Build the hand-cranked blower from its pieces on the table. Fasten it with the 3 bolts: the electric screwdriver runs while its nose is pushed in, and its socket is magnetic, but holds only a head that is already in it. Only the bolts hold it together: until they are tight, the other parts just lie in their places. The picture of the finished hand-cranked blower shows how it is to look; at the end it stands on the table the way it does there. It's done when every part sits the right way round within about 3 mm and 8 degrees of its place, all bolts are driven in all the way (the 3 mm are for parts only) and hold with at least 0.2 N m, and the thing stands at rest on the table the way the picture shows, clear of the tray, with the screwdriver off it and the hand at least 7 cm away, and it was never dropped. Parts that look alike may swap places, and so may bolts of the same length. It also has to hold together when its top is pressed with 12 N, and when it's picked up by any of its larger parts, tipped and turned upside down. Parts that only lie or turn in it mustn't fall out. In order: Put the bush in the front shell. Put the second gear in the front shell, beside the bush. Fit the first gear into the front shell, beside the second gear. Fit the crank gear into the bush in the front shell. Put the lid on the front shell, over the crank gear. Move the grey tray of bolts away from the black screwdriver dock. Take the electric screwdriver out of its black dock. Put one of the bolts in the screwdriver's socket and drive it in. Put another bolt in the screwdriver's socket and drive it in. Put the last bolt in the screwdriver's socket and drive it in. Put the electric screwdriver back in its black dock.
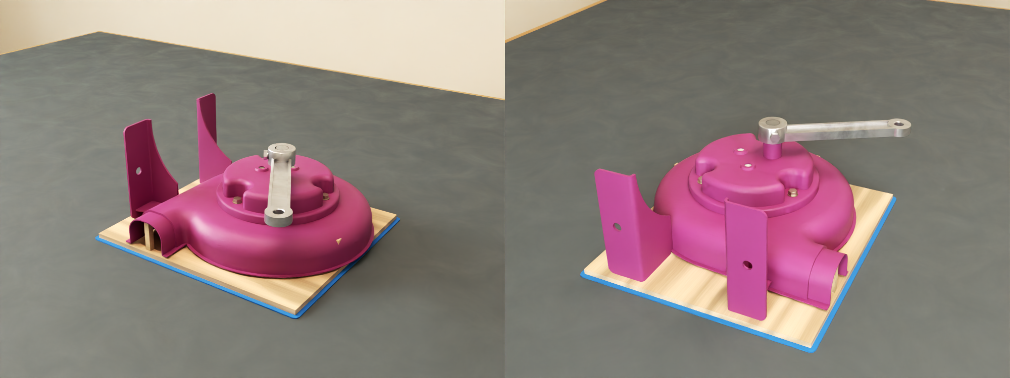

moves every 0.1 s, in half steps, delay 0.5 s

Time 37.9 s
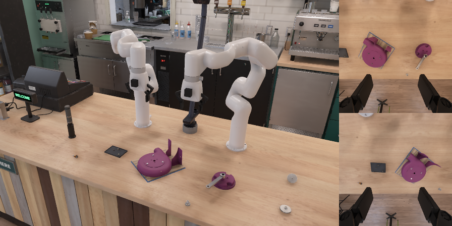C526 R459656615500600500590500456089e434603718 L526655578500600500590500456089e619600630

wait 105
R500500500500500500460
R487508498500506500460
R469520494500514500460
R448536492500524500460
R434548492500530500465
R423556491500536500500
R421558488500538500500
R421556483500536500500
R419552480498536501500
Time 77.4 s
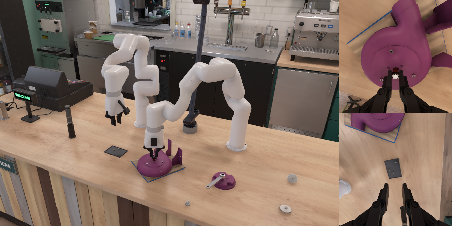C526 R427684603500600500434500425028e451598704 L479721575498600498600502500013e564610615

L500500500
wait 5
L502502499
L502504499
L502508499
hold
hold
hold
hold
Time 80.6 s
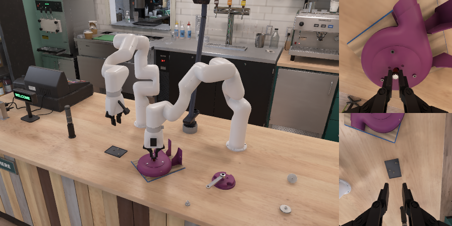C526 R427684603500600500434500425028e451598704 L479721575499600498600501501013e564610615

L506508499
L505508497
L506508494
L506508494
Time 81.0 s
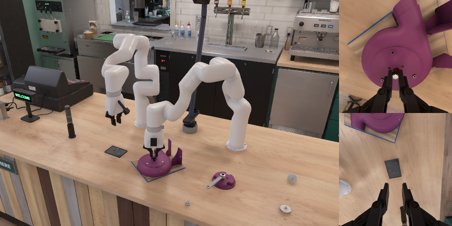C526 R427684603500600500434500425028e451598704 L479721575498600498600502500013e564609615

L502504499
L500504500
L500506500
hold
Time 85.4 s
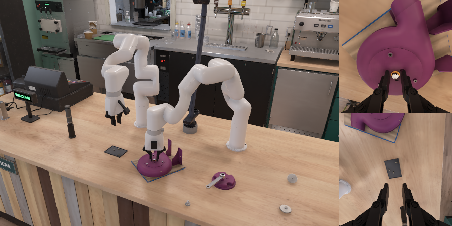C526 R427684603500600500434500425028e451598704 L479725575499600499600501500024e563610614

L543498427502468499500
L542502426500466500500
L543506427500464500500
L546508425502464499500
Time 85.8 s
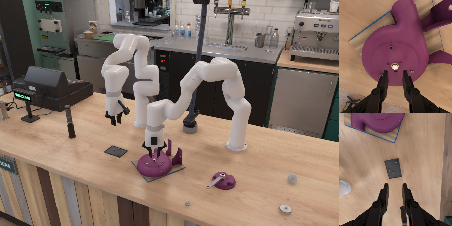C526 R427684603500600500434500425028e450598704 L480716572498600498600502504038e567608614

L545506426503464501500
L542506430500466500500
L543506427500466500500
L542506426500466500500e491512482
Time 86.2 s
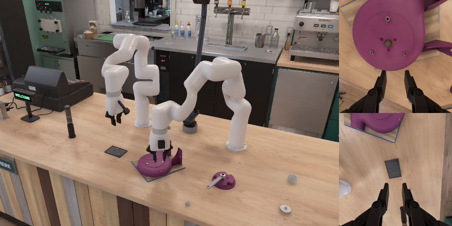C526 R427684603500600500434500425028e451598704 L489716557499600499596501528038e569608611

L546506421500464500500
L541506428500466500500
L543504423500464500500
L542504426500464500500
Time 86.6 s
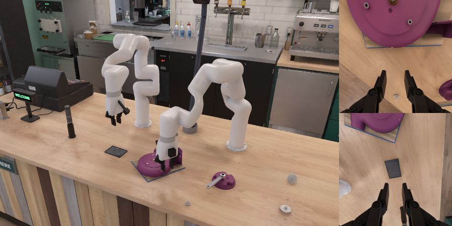C526 R427684603500600500434500425028e451598704 L499717541499600499585501552038e568609606

L543508427500466500500
L543506427500468500500
L534504441500474500500
L527502456500480500500
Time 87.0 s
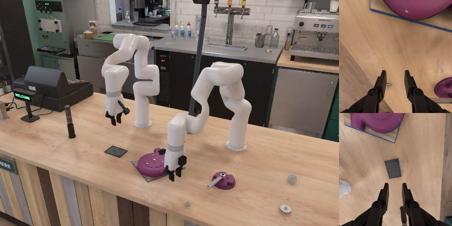C526 R427684603500600500434500425028e451598704 L508718524500600500568501573038e566613601

L516502475500488500500
hold
L499500498
hold
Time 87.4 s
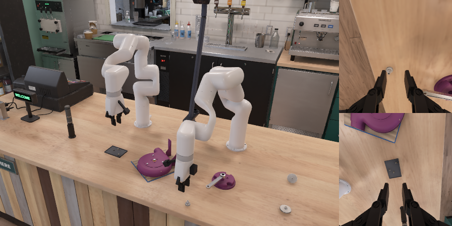C526 R427684603500600500434500425028e451598704 L517720509500600500548500588038e565617594

hold
hold
hold
hold
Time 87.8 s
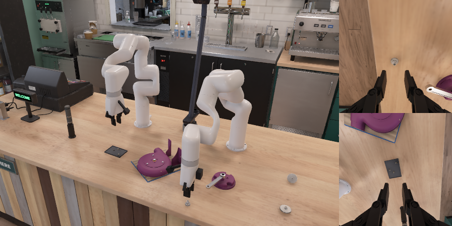C526 R427684603500600500434500425028e451598704 L520720504500600500541500591038e565618592

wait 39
L500504500500500500484
L498522501500502500500
L497538499500504500500
L498544501500504500500e483518493
L496534497498502501500
L497532499
L500530500
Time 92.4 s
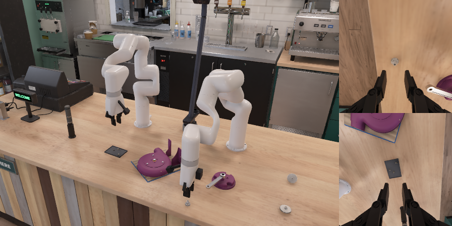C526 R427684603500600500434500425028e451598704 L520720504500600500542501591038e564619592

L502516499
hold
hold
L500500500500500500478
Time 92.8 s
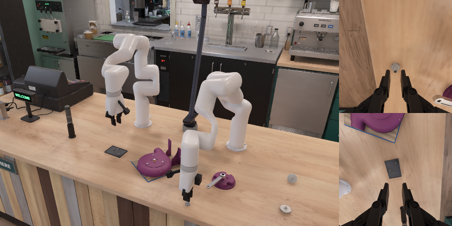C526 R427684603500600500434500425028e451598704 L519729504500600500544500590022e561622590

hold
hold
hold
hold
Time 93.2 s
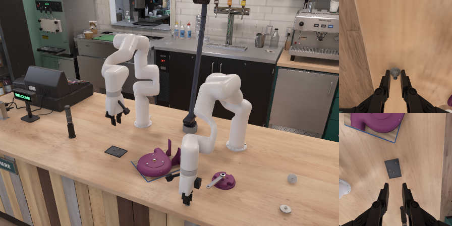C526 R427684603500600500434500425028e451598704 L519732504500600499544501590022e561623589

hold
hold
hold
hold
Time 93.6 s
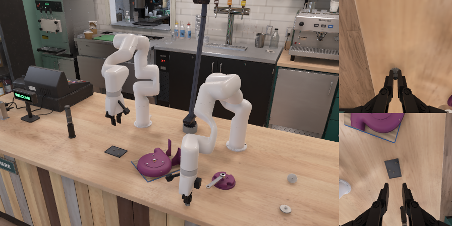C526 R427684603500600500434500425028e451598704 L519732504500600500544501590008e561623589

hold
hold
hold
hold
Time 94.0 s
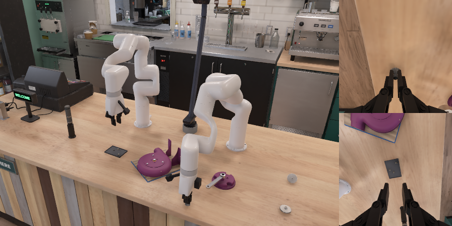C526 R427684603500600500434500425028e451598704 L519732504500600499544501590008e561623589

hold
L500494500
L500476500
L496458502
L492452518500494500500
L485460540500484500500
L473472564500474500500
L465480582502466499500
L458484588502462499500
L458484586500462500500
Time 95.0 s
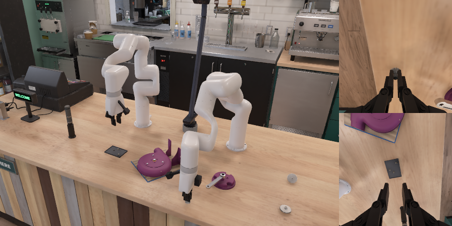C526 R427684603500600500434500425028e451598704 L519726504499600499543501590008e563620592

L456482587500462500500
L451480592502462499500e506482549
L453480591502462499500
L458482591502462499500
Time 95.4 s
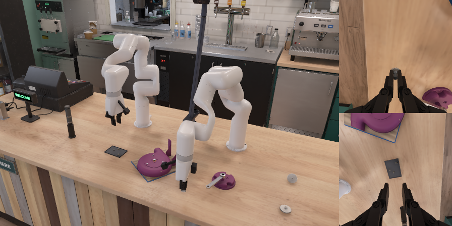C526 R427684603500600500434500425028e451598704 L513720519499600500523501597008e565613602

L460484587499462498500
L458484591500462500500
L456486592502462499500
L458486583502462499500
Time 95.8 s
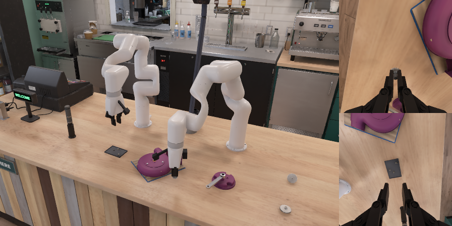C526 R427684603500600500434500425028e451598704 L503716539499600500494500600008e567609612

L459486585502462499500
L463490579500466500500
L472508558500474500500
L484530534500486500500
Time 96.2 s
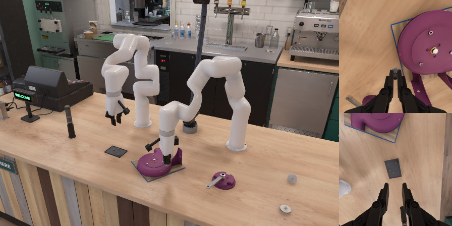C526 R427684603500600500434500425028e451598704 L493712558499600499466500594008e569606619

L492540511500492500500
L493536504
L499522498
L499506498501500502500
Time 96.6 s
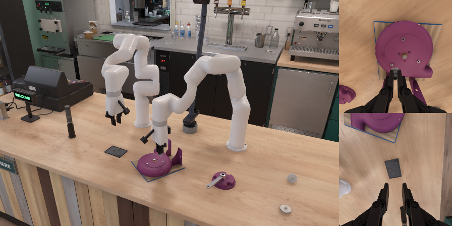C526 R427684603500600500434500425028e451598704 L485710576499600500442500582008e570606623

L500500500
hold
hold
hold
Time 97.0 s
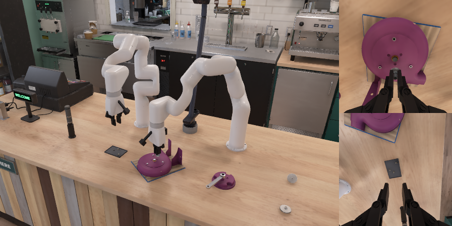C526 R427684603500600500434500425028e451598704 L483718578500600500438500578008e566608624

hold
hold
hold
hold
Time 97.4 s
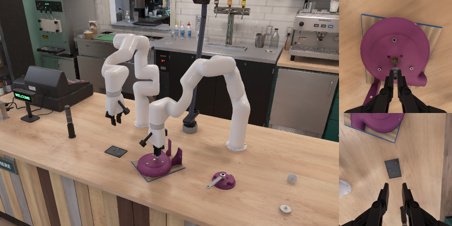C526 R427684603500600500434500425028e451598704 L483718578499600500438500578008e566608624

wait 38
L500500500500502500500
L498500501500516500500
L498502501500530500500e497502504
L498504501498536501500
L500506500498536501500
L500506500498530501500
L499504498500522500500
L500508500500512500500
L501508497
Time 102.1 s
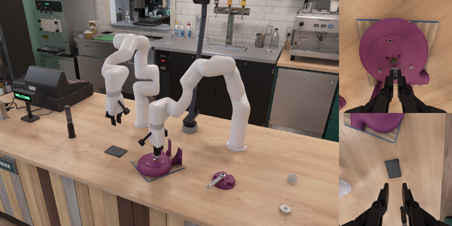C526 R427684603500600500434500425028e451598704 L483718579499600500454500589008e565608624

L501510502
L502508499
L502508499
L502508499
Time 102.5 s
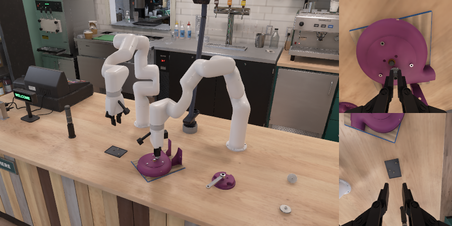C526 R427684603500600500434500425028e451598704 L483720578499600499469500595008e565608623

L500500500
hold
hold
hold
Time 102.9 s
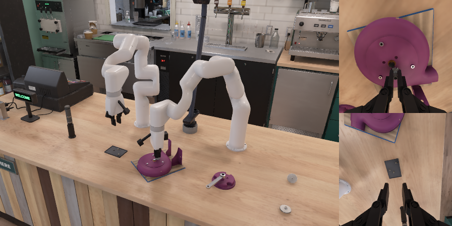C526 R427684603500600500434500425028e451598704 L483721578499600499469500595008e564609623

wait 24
L500500500500502500500
L500500500502506499500
hold
L499502498
L497502499500498500500
L497502499500496500500
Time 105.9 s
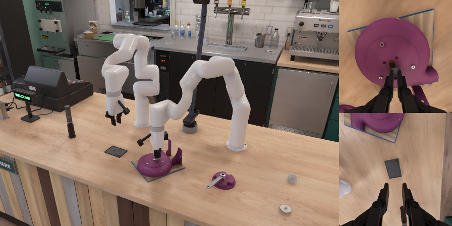C526 R427684603500600500434500425028e451598704 L483721578499600499470500595008e564609623

L497502499500496500500
L497502499500496500500
L499502498
hold
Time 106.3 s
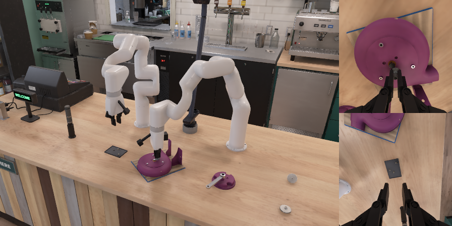C526 R427684603500600500434500425028e451598704 L483721578499600500471500596008e564609623

hold
hold
hold
hold
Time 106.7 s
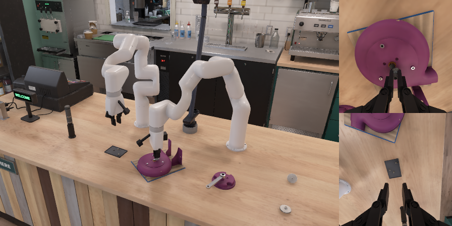C526 R427684603500600500434500425028e451598704 L482721578499600500469500595008e564609623

hold
hold
hold
Le511496469
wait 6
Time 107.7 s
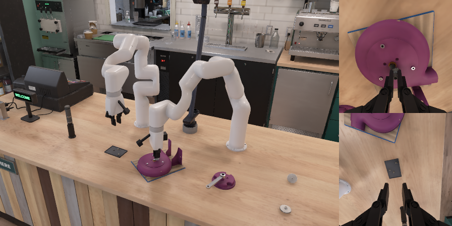C526 R427684602500600500434500425028e451598704 L482721577499600500469500595008e565609619

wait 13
L500500500497500499500
hold
hold
hold
hold
hold
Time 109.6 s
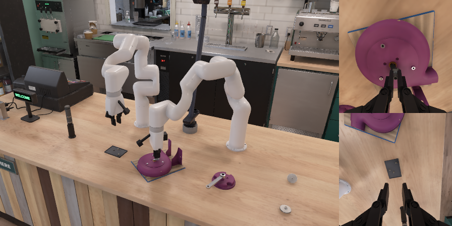C526 R427684603500600500434500425028e451598704 L482721578499600500469500595008e565608619

hold
hold
hold
Le504500486
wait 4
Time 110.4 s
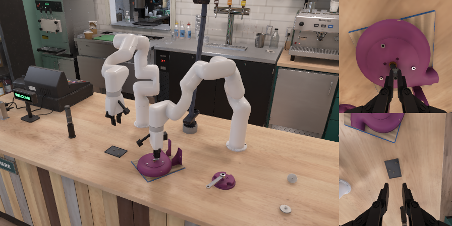C526 R427684603500600500434500425028e451598704 L482721578500600499469501595008e565608619

hold
hold
hold
hold
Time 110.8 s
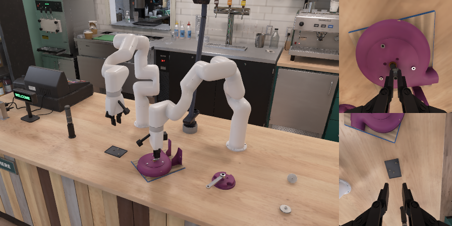C526 R427684603500600500434500425028e451598704 L482721578500600499469501595008e566608617

hold
hold
hold
hold
hold
hold
L500502500500500500514
L500502500500500500511
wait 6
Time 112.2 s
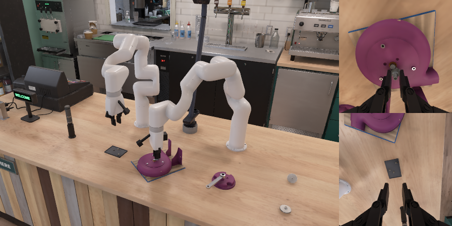C526 R427684603500600500434500425028e451598704 L482722578500600499469501595019e566608617

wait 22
L500498500
L500482500
L501460497500500500540
L509448491500502500540
L524454485500504500540
L547464473500506500540
L568466462500510500532
L585472450502512499500
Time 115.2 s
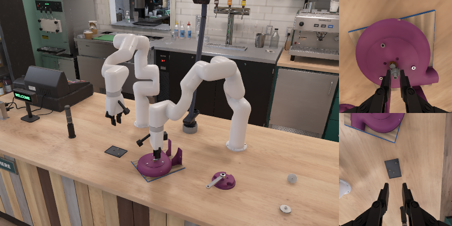C526 R427684603500600500434500425028e451598704 L482719578500600499469501595019e568607618

L589482450502514499500
L596486446499514498500
L600486445500512500500
L594490452502514499500
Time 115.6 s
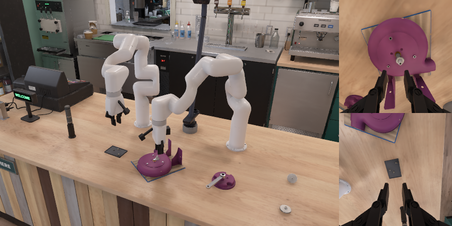C526 R427684603500600500434500425028e451598704 L490710573499600498473501596045e578603618

L593490448501512497500
L594492447499512498500
L596498446500514500500
L597502444500514500500
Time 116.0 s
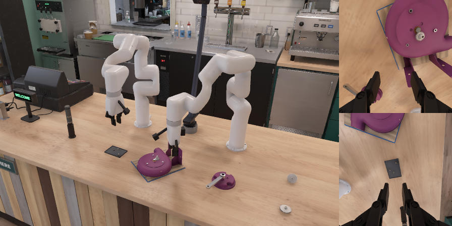C526 R427684603500600500434500425028e451598704 L510705562499600498482501598064e591599618

L597502444500512500500
L593500446502512499500
L591500449501514497500
L592502447499514498500
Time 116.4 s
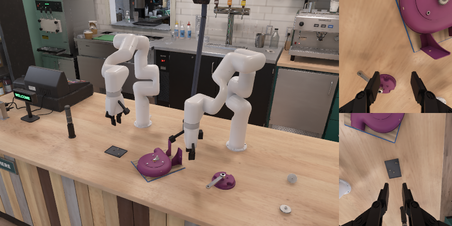C526 R427684603500600500434500425028e451598704 L531703551499600499492501600064e600598619

L589508446500512500500
L588510444500512500500
L587508447500514500500
L586510449499514498500
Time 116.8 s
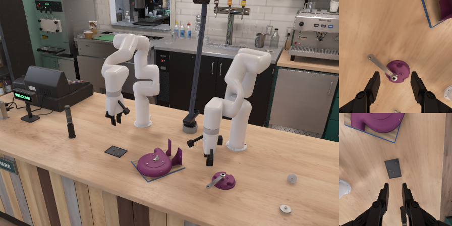C526 R427684603500600500434500425028e451598704 L551704538499600500503500600064e605598619

L591514449499512498500
L594516447500512500500
L597516448500512500500
L591518449500514500500e457516453
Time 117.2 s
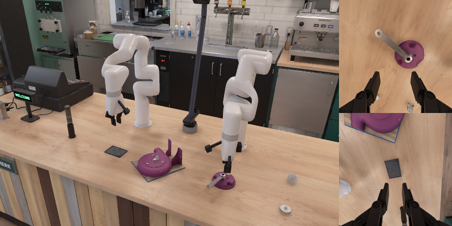C526 R427684603500600500434500425028e451598704 L571705527499600500513500599064e603598616

L587522447497514499500
L583524447497512499500
L590528448500512500500
L587530451500512500500
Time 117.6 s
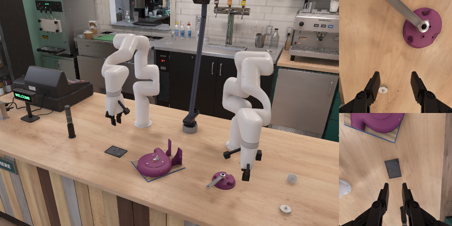C526 R427684603500600500434500425028e451598704 L591708515499600500523500597064e597600609

L580532455500512500500
L567526464498510501500
L546516476498506501500
L525508482497504499500
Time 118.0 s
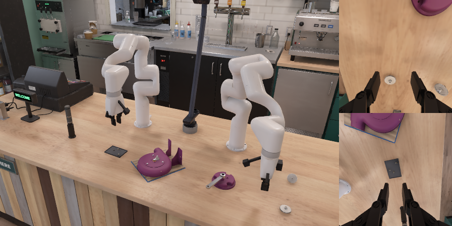C526 R427684603500600500434500425028e451598704 L611713504500600500532500595064e590606595

hold
hold
hold
hold
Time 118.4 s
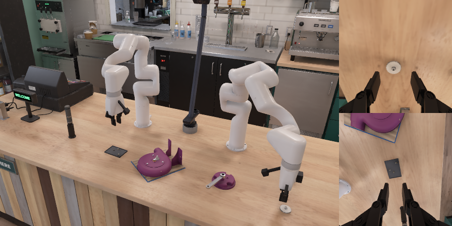C526 R427684603500600500434500425028e451598704 L627719495499600500540500592064e591613583

hold
hold
hold
hold
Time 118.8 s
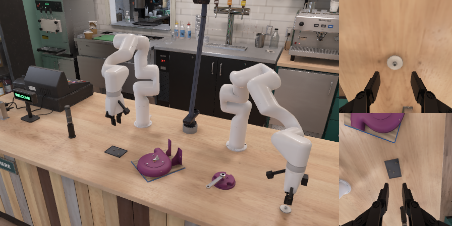C526 R427684602500600500434500425028e451598704 L629720494500600500541501591064e591613583

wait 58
L500504500500498500460
L502518499500492500500e489512488
L501536497502484499500
L499542498502486499500
L499536498500492500500
L500532500
L498532501
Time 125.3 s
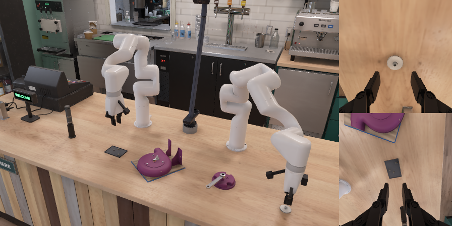C526 R427684603500600500434500425028e451598704 L629721494500600499539501592063e590614582

L500520500
hold
hold
hold
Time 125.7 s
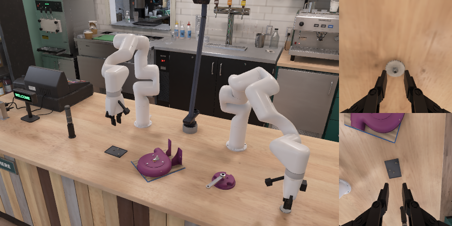C526 R427684603500600500434500425028e451598704 L629730494500600500532500595027e589618577

L498500501500500500476
hold
hold
hold
